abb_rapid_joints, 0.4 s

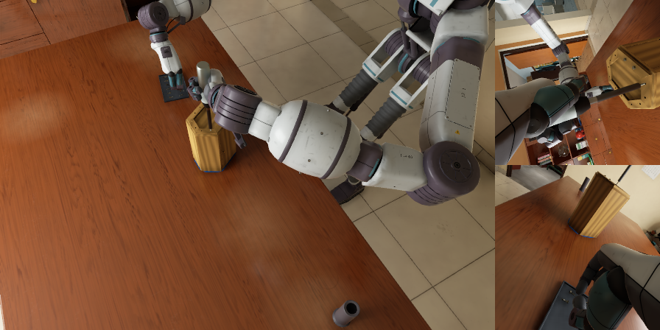R joints 71 51 -41 88 94 -76 -60, 727 -300 38, 0 2 -100, 16 99 2, 0, tips 24 45 133, 27 71 135, 9 55 93. L joints 102 48 -67 97 -52 51 51, 796 40 334, 65 -64 -42, 72 70 6, 0, tips 83 -119 97, 31 -46 93, 7 -40 76. Torso joints 413. Base. Camera 962 710 1008, -26 -49 -83, -89 46 1
T_ROB_R: MoveAbsJ [70.5,50.6,-41.0,88.2,93.6,-75.7,-60.3], vmax, fine, tool0;
T_ROB_R: g_MoveTo 0.0;
T_ROB_R: Set_thumb [24.3,45.5,133.0];
T_ROB_R: Set_index [27.0,70.9,135.2];
T_ROB_R: Set_middle [8.8,54.5,92.6];
T_ROB_L: MoveAbsJ [102.4,47.5,-66.7,96.8,-51.5,50.5,50.8], vmax, fine, tool0;
T_ROB_L: g_MoveTo 0.0;
T_ROB_L: Set_thumb [83.0,-118.5,97.2];
T_ROB_L: Set_index [30.9,-45.7,93.3];
T_ROB_L: Set_middle [7.2,-39.9,76.4];
Set_torso [413.3];
Set_base [0.0,0.0,0.0];

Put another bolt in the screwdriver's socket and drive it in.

T_ROB_R: MoveAbsJ [70.5,50.6,-41.0,88.3,93.5,-75.6,-60.1], vmax, fine, tool0;
T_ROB_R: Set_thumb [24.1,45.2,133.4];
T_ROB_R: Set_index [26.6,71.0,135.3];
T_ROB_R: Set_middle [8.8,54.6,92.8];
T_ROB_L: MoveAbsJ [102.5,47.6,-66.7,96.7,-51.5,50.8,50.9], vmax, fine, tool0;
T_ROB_L: Set_thumb [82.7,-118.0,98.3];
T_ROB_L: Set_index [31.0,-47.2,86.5];
T_ROB_L: Set_middle [7.3,-45.2,69.7];
Set_base [-0.1,0.1,0.0];
